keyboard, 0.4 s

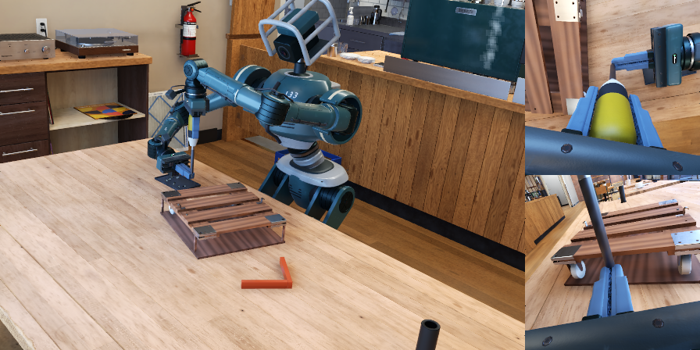R -187 715 1805, 67 15 -73, -74 0 -68, 1. L -178 564 1797, 1 100 0, -31 0 95, 35. Base. Camera 803, 3 36 93, 100 -8 0

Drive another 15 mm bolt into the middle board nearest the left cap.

R> f1 z9 L> x35
